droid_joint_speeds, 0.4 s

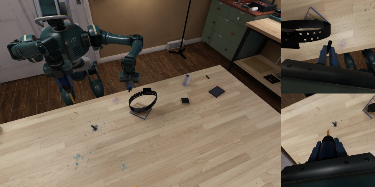R joints 117 -3 -90 37 -72 110 -132, 546 -20 1147, 0 0 -100, 10 100 0, 38. L joints 95 53 -87 85 -85 100 8, 501 317 960, -6 -1 -100, -43 -90 4, 10. Torso joints 334. Base. Camera 1222 104 1691, -64 26 -72, 37 93 0

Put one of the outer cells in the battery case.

[0.00, 0.00, 0.00, 0.00, 0.00, 0.00, 0.00, 0.75, 0.19, 0.04, 0.02, -0.49, -0.09, 0.08, -0.27, 0.93, 0.000, 0.000, 0.000, 0.000]
